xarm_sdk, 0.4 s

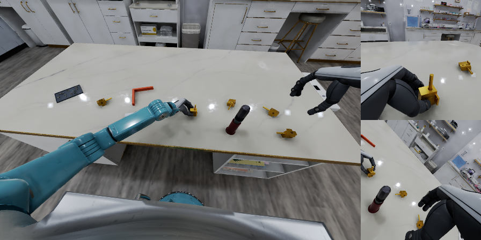R 450 -339 272, 0 0 -100, 98 17 0, 59, tips 15 10 124, 21 84 125, 4 84 125. L 573 -13 24, 3 -68 -73, -100 -3 0, 15, tips 15 -33 124, 22 -63 125, 4 -63 125. Base. Camera 161 7 538, 57 6 -82, 10 -100 0
right.set_servo_cartesian([449.6, -339.3, 271.9, -179.8, -0.3, 100.0])
right.set_gripper_position(526)
right.move_thumb(14.7, 9.7, 124.0)
right.move_index(21.0, 84.1, 125.3)
right.move_middle(3.7, 84.1, 125.0)
left.set_servo_cartesian([572.7, -13.1, 24.3, -179.7, -42.7, -88.3])
left.set_gripper_position(134)
left.move_thumb(15.1, -32.7, 123.7)
left.move_index(21.5, -62.8, 124.9)
left.move_middle(4.0, -62.9, 125.3)
base.move(0.0, 0.0, 0.0)

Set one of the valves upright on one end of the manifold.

right.set_servo_cartesian([449.5, -339.2, 272.0, -179.8, -0.3, 100.0])
right.set_gripper_position(524)
right.move_index(20.9, 83.9, 125.3)
right.move_middle(3.7, 84.2, 125.0)
left.set_servo_cartesian([572.8, -13.1, 26.3, -179.8, -42.7, -88.2])
left.set_gripper_position(5)
left.move_thumb(17.0, -46.7, 119.7)
left.move_index(21.0, -53.5, 122.1)
left.move_middle(4.1, -57.6, 123.5)
